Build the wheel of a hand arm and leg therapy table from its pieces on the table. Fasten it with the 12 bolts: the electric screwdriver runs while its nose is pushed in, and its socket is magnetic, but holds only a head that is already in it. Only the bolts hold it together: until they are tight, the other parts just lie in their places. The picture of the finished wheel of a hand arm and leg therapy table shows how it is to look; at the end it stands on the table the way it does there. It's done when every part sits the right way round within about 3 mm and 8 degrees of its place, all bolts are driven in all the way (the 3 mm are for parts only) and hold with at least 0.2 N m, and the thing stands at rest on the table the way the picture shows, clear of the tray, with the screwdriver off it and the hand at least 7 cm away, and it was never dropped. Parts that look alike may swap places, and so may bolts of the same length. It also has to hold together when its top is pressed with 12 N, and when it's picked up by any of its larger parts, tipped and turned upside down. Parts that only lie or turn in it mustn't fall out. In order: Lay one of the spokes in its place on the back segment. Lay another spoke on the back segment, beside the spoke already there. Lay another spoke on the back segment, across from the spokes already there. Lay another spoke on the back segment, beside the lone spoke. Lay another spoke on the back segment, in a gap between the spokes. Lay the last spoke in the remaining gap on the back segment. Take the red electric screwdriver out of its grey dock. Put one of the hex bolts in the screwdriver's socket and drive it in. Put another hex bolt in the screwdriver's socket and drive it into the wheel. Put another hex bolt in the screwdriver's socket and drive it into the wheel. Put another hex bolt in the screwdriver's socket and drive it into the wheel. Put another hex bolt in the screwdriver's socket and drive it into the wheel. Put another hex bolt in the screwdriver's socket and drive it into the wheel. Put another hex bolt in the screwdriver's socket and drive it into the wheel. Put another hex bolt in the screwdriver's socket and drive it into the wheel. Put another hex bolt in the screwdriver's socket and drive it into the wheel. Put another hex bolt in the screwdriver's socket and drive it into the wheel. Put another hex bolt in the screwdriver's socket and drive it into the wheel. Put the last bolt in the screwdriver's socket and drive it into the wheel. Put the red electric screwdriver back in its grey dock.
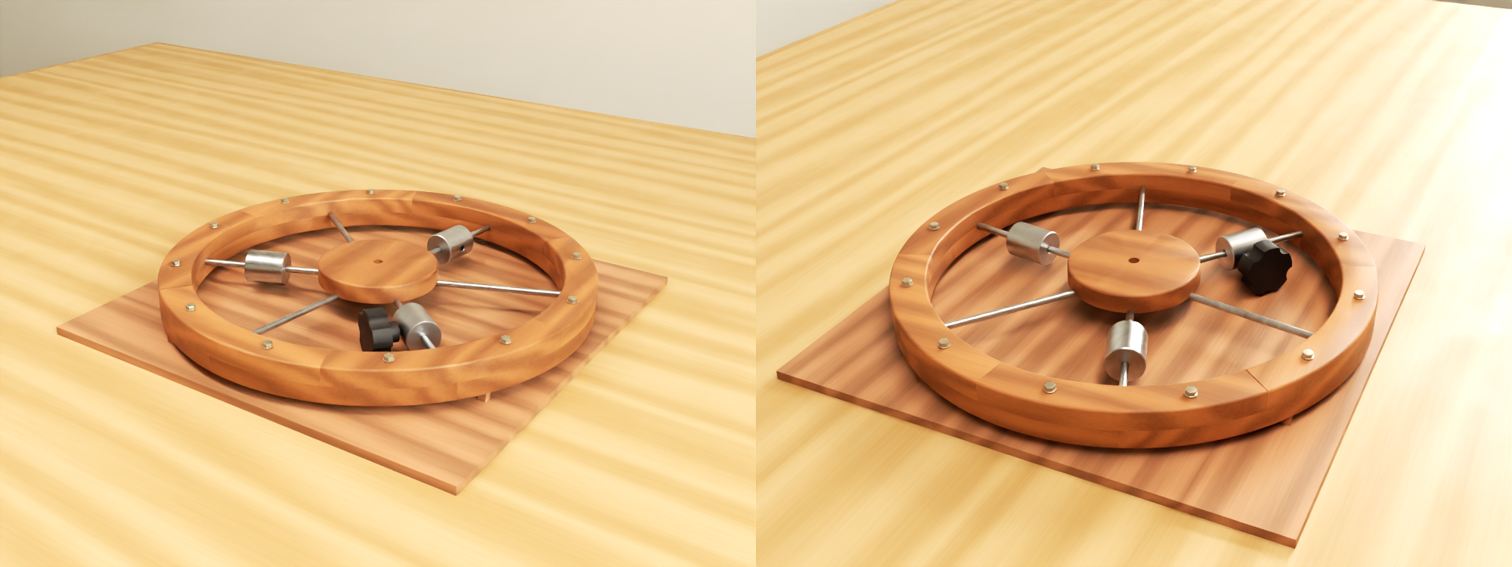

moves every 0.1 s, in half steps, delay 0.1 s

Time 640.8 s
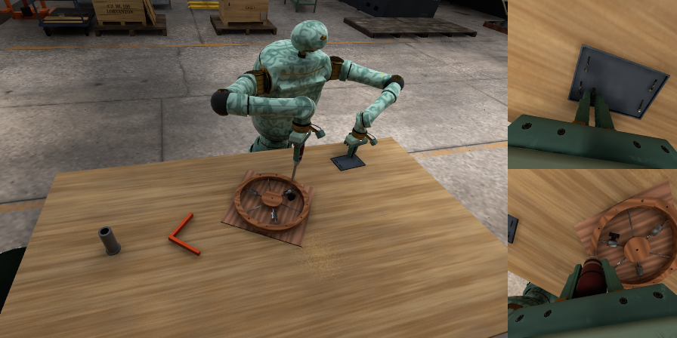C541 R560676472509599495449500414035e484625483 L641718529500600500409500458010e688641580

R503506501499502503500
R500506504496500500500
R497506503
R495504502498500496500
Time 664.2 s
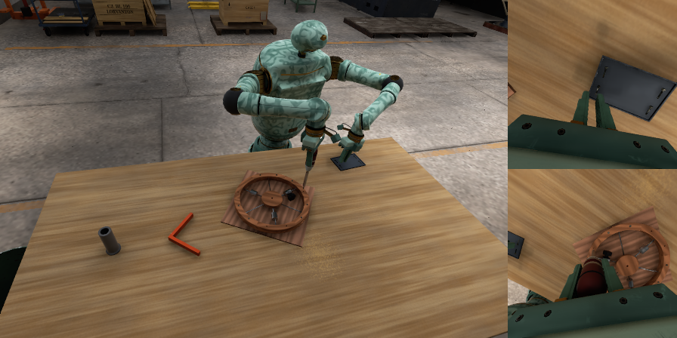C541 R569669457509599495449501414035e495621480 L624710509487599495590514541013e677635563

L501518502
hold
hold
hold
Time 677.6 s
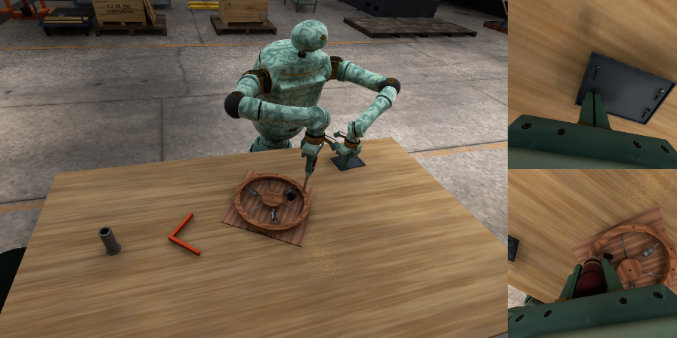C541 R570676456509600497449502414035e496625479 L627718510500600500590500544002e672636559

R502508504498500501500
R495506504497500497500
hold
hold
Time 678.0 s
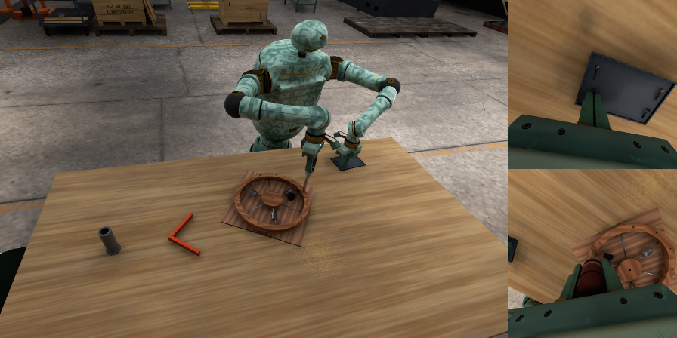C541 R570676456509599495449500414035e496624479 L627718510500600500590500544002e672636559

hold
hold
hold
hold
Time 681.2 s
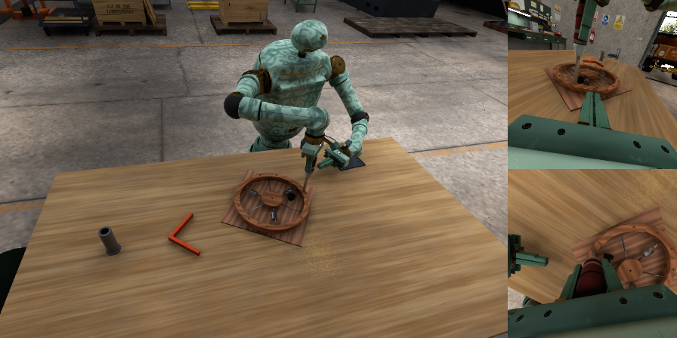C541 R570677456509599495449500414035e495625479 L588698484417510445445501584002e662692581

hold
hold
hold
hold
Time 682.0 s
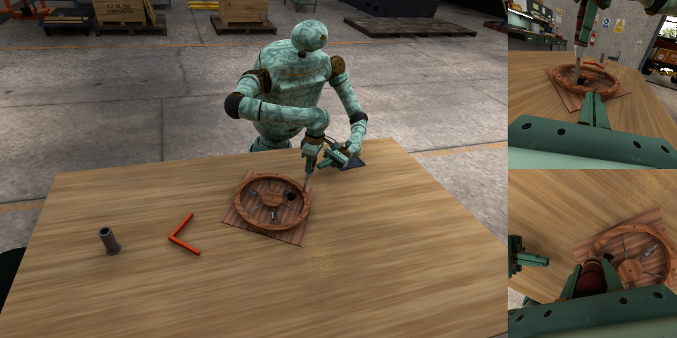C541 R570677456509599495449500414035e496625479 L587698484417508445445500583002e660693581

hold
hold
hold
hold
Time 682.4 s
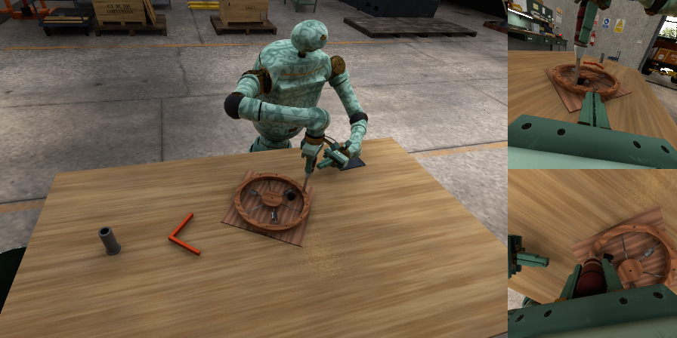C541 R570677456509599495449500414035e496625479 L587698484417509445445500583002e660693581

hold
hold
hold
hold
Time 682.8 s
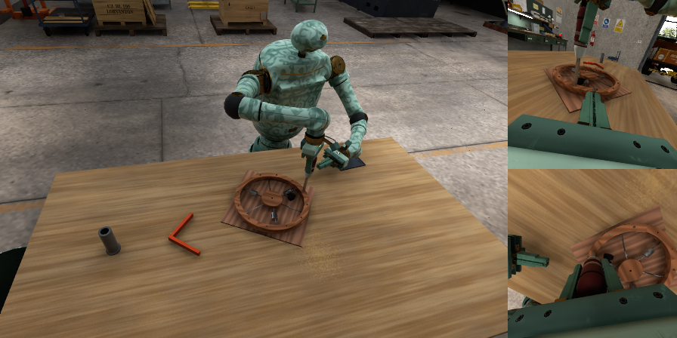C541 R570677456509599495449500414035e496625479 L587698484417509445445500583002e660693581

hold
hold
R500506500
hold
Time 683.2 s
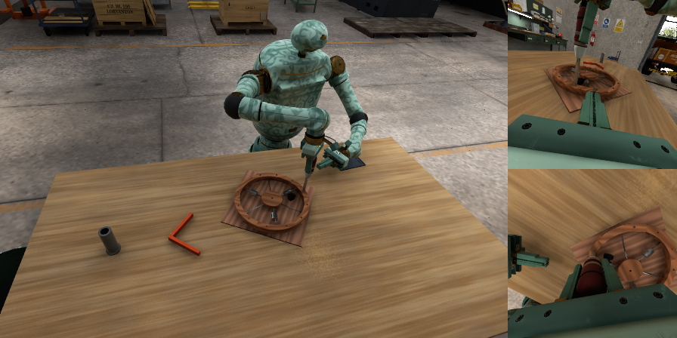C541 R570677456509599495449500414035e496625479 L587698484417509445445500583002e660693581

hold
hold
hold
hold
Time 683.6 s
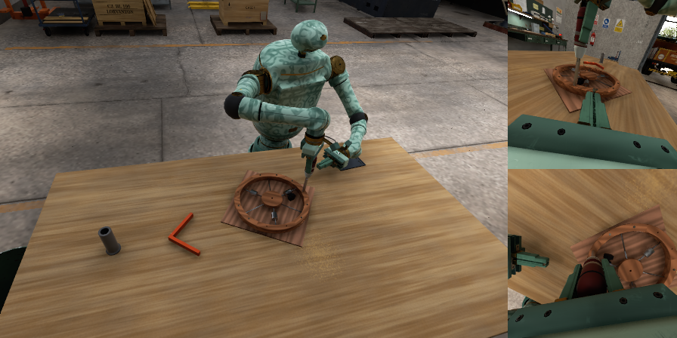C541 R570677456509599495449500414035e496625479 L587698484417509445445500583002e660693581

hold
hold
hold
hold
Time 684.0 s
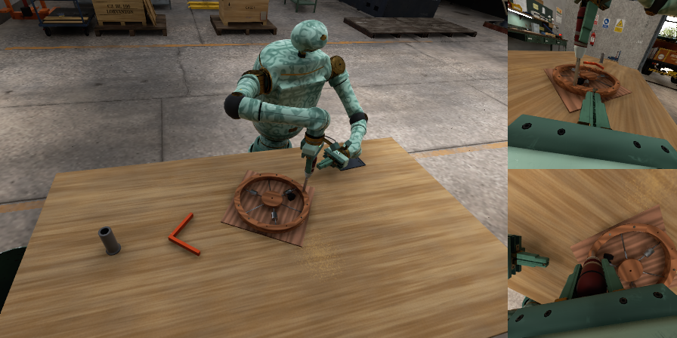C541 R570677456509599495449500414035e496625479 L587698484417509445445500583002e660693581

hold
hold
hold
hold
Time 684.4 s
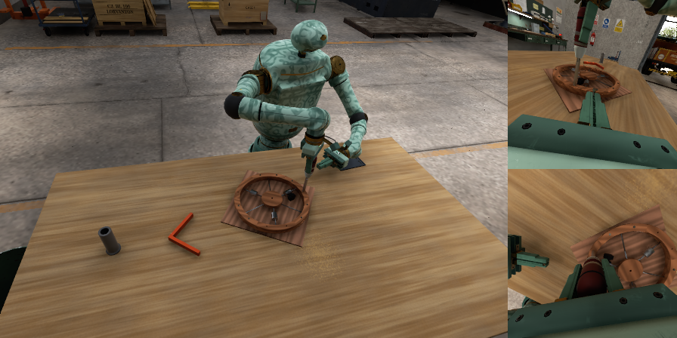C541 R570678456509599495449500414035e496625479 L587698484417509445445500583002e660693581

hold
R500504500
R500500500500498500500
R499494498500496500500
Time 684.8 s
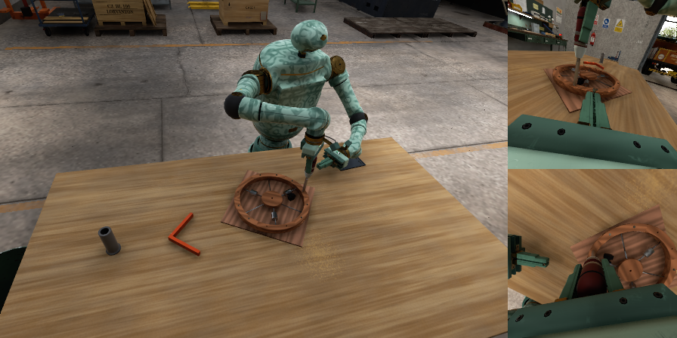C541 R570677456509599495449500414035e496625479 L587698484417509445445500583002e660693581

R497490499500494500500
R498486501
hold
hold
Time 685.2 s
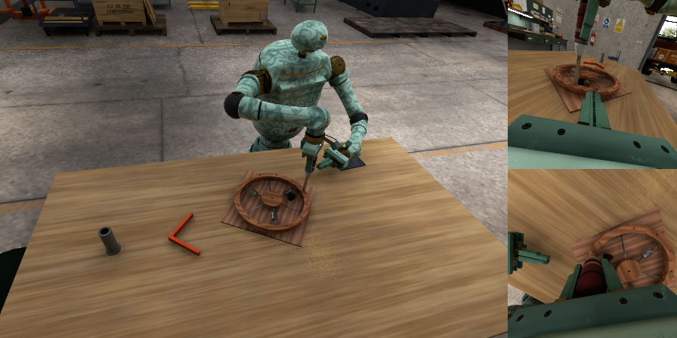C541 R570675456509599496452501412035e496624479 L587698484417509445445500583002e660693581

hold
hold
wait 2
R501490502
R502480505
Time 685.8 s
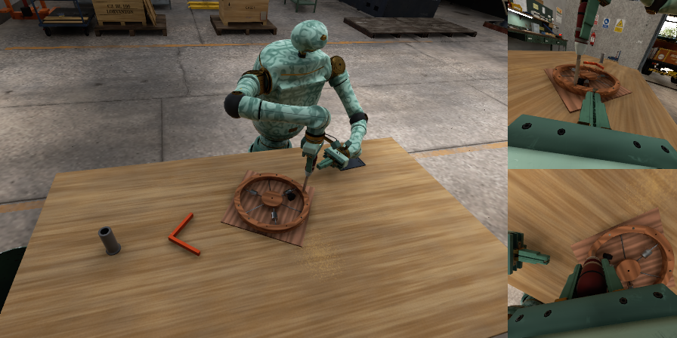C541 R570676456509599495452500412035e496624479 L587698484417509445445500583002e660693581

R508468514500506500500
R515458524500516500500
R522452538500530500500
R529450550500542500500
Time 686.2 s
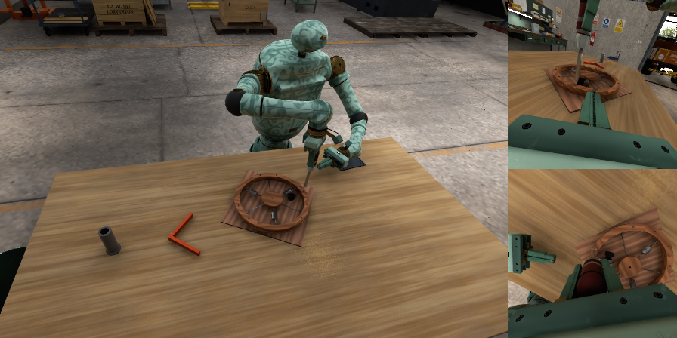C541 R572668459509599495444501417035e498620480 L587698484417509445445500583002e660693581

R536454560500552500500
R541454565500560500500
R539462561500556500500
R539470557500548500500
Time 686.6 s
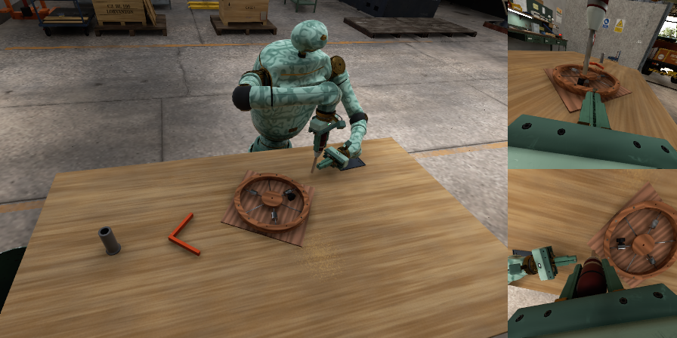C541 R580659472506599492416500446035e507615480 L587698484417509445445500583002e660693581

R532488547500532500500
R525502539500518500500
R515508528500508500500
R510508517
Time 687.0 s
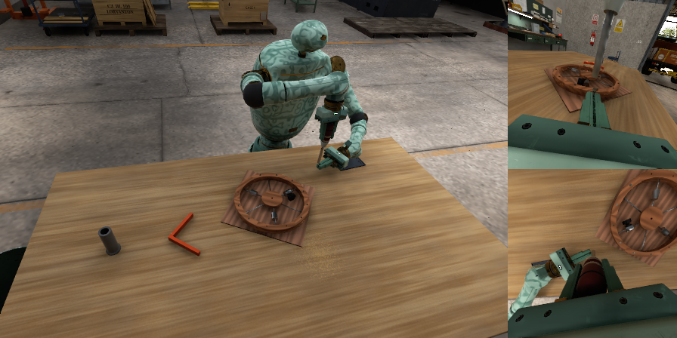C541 R586657481504599490407500464035e513614480 L588698484417509445445500583002e660693581

R504504509
L501498502
hold
hold
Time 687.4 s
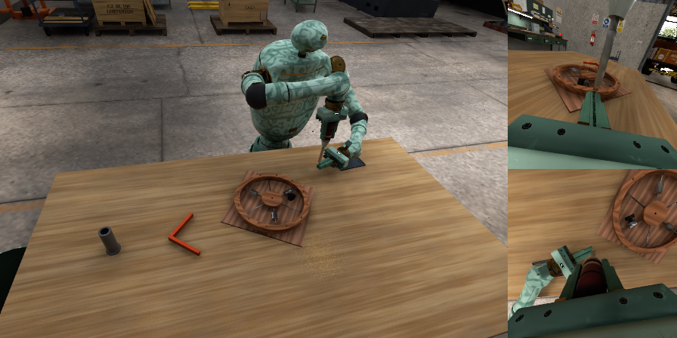C541 R588659483503599490406500465035e514615480 L588698484417509445445500583002e661693581

L498498501
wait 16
R501498502
R503502501
R504504498
R504506498
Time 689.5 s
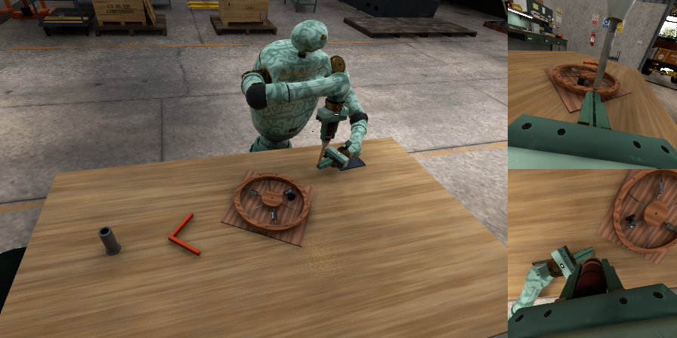C541 R588660483503599490406500465035e515615480 L588698484417509445445500583002e660693581

R501506502
R499504503
R498500501500498500500
R501500502500488500500
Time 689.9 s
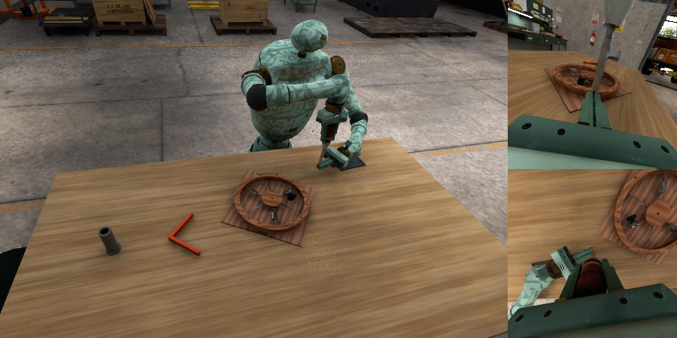C541 R588661483504599491407500464035e515616479 L587698484417509445445500583002e660693581

R501500502500476500500
R502498504500472500500
R502498504500472500500
R502498504499472498500
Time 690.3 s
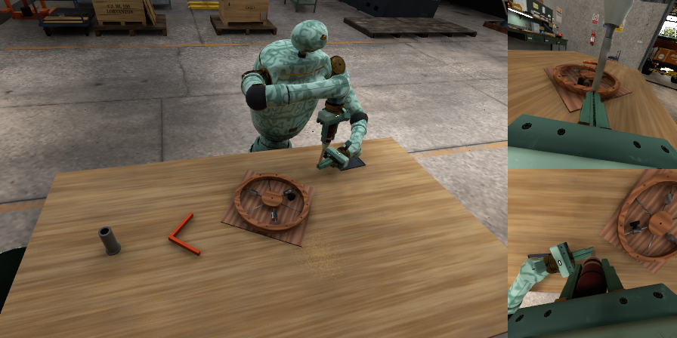C541 R589661483505599491414500449035e515616479 L588698484417509445445500583001e661693581

R499498503499472498500
R498498501502472499500
R497500499502472499500
R498500501500472500500
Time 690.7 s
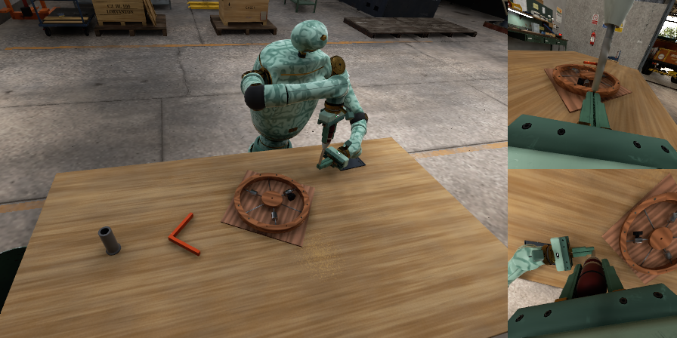C541 R589661483507599493429501430035e513616479 L588698484417509445445500583001e661693581

R498498501498472501500
R499498503500472500500
R501498502500472500500
R502498504498472501500
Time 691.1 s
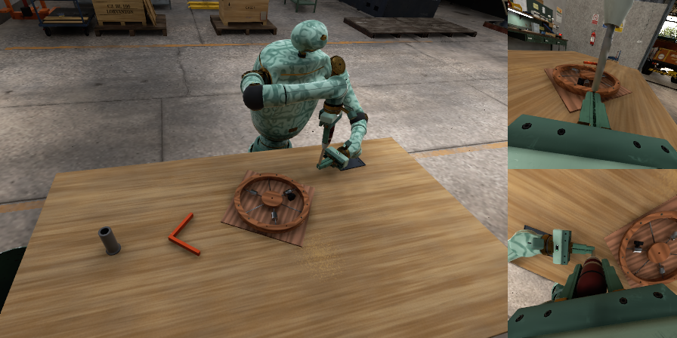C541 R589661483509599495443501418035e512615480 L587698484417509445445500583002e660693581

R502498504498472501500
R499498503500472500500
R498498501500472500500
R499498503500472500500
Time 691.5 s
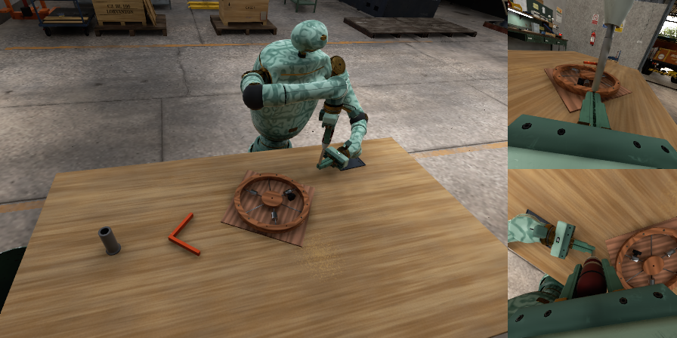C541 R589661483510599497465500406035e512615480 L587698484417509445445500583002e661693581

R499498503500472500500
R499498503500472500500
R499498503500472500500
R499498503500472500500
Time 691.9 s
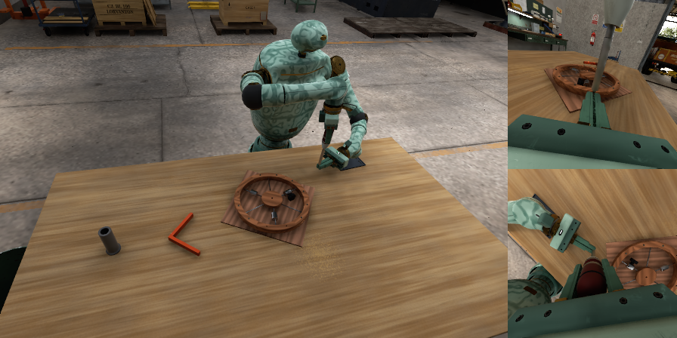C541 R589661484510599499486500401035e511615480 L587698484417509445445500583002e660693581

R501498502500472500500
R499498503500472500500
R499498503500474500500
R499498503500478500500
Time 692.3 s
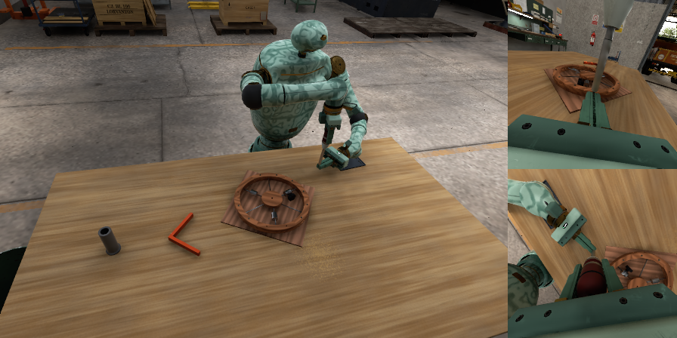C541 R589661484511599501506500400035e511615480 L588698484417508445445500583002e660693581

R498500501500482500500
hold
hold
hold
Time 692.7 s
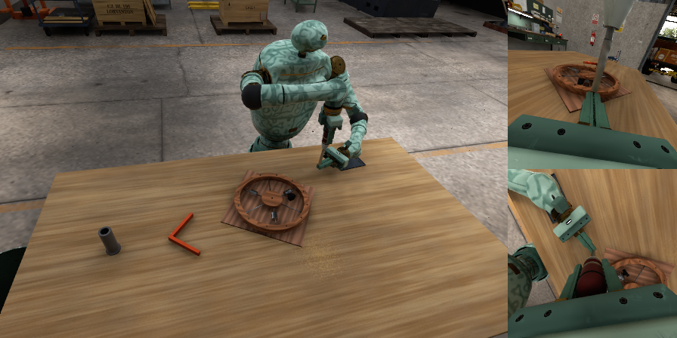C541 R589661484511599502514501401035e511615480 L587698484417509445445500583001e660693581

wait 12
L501498502500500500514
L501498502500500500509
hold
R501496502
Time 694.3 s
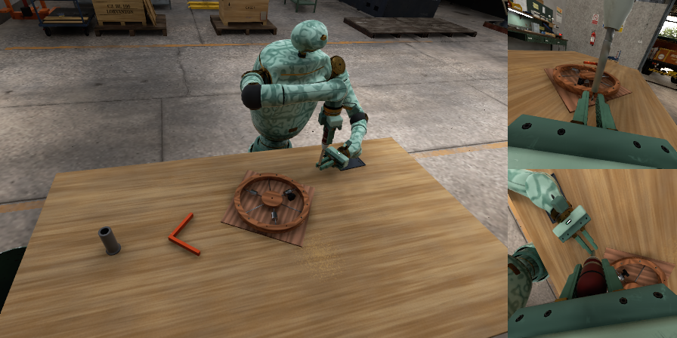C541 R589662484511599502514501401035e511615480 L588698484417509445445500583010e661693581

L502500504
R497494499 L506500508499500498500
R493494490 L511502515496502491500
R482498475500506500500 L518504520492506477500
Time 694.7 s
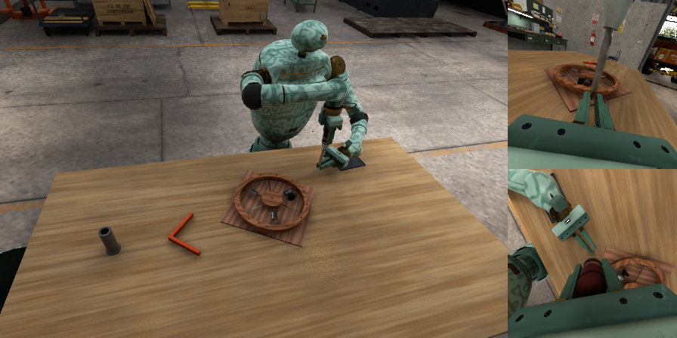C541 R589661484510599502514500401035e511615480 L588698484417509445445501583010e661693582

R470500454500516500500 L525506526489508466500
R460500430500526500500 L530508532485510452500
R452502414500536500500 L532508536483514444500
R446504410498546501500 L530508537484520441500
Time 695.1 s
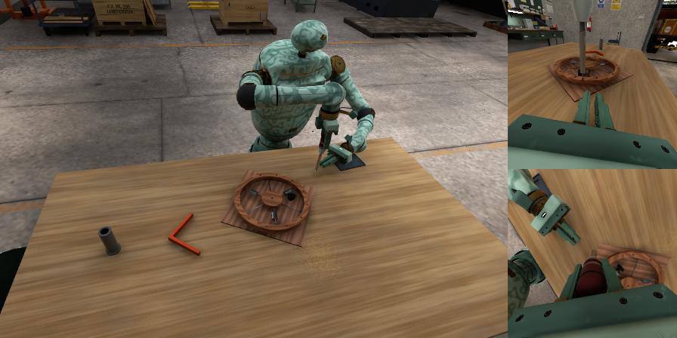C541 R583662474511599501503501400035e506616480 L593700490419525448452521585010e671685583

R442506412498550501500 L529510535484524441505
R442506410500552500500 L531510534484526441500
R443504409500552500500 L531510534487528442503
R444500407498552501500 L534510535490532443500
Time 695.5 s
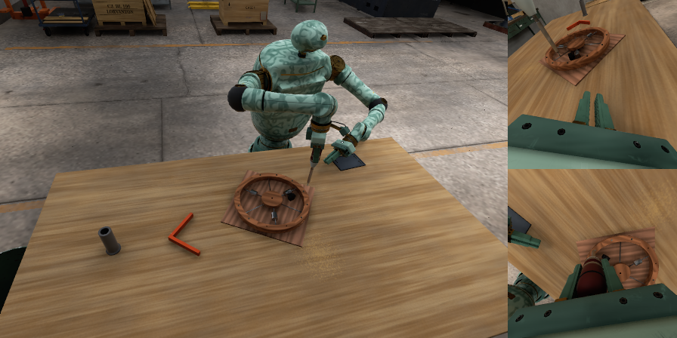C541 R570664451510599497463501407035e497618480 L601702498430557456486549586010e682666581

R447500408498552501500 L534510535491536447500
R447504408498552501500 L533508538494540448500e508428479
R447506412498550501500 L531506539497542449500
R448504414498546501500 L530504537499544450500
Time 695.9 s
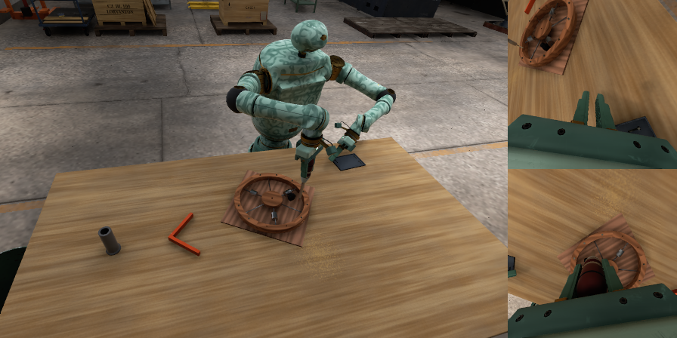C541 R558665430508600494430501428035e499619480 L609704506447579468530552580013e684651577

R450506419498540501500 L533506538502546451500
R459510435498528501500 L534504537505548454500
R470512454498518501500 L534504537507546457500
R483510473 L531510534509544463500
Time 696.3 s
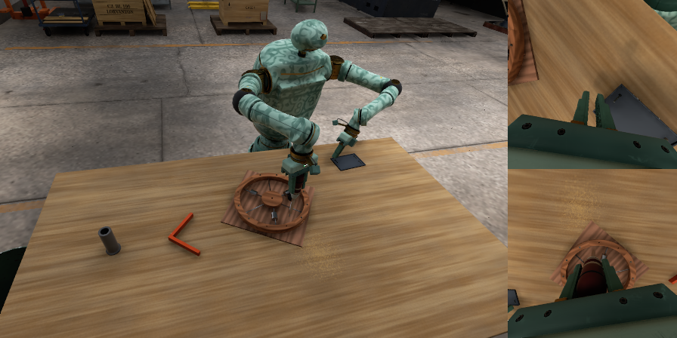C541 R548668414506600492414501449035e505621478 L616706514470594484570533563013e683639572

R494506487 L524516529510538469500
R500500496 L514524522507526477500
R500496500 L509528516502516486500
L504526509
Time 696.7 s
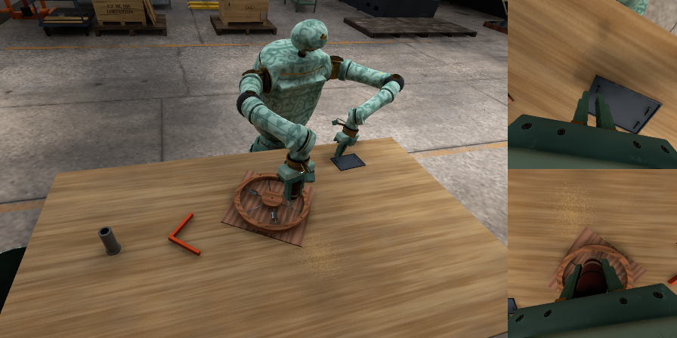C541 R546669411505600492413501451035e507622478 L621709519486599494587515546013e680634568

L501518502502502499500
L500510500
hold
hold
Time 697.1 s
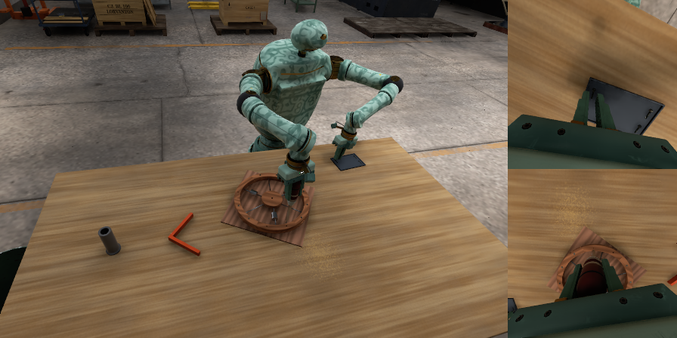C541 R547669411505600492413500451035e507622478 L621714519489599495589512543013e679636567

hold
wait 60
R502500499 L499504503
R503504497 L499510503
R504506494 L500514500
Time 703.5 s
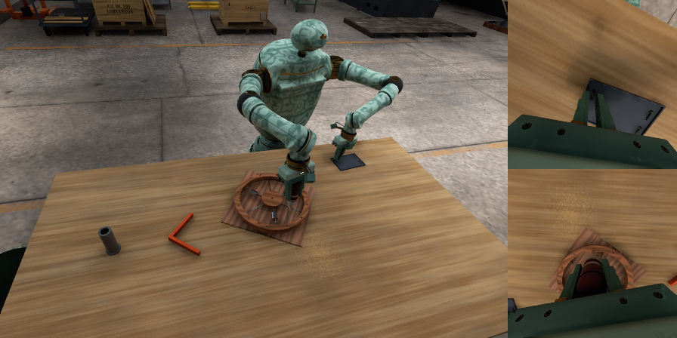C541 R547670411505600492413501451035e507622478 L621715520489599495589512543013e679636567

R503504497 L500514500
R500504500 L499510503
R498502501 L499506503499500498494
L498502501
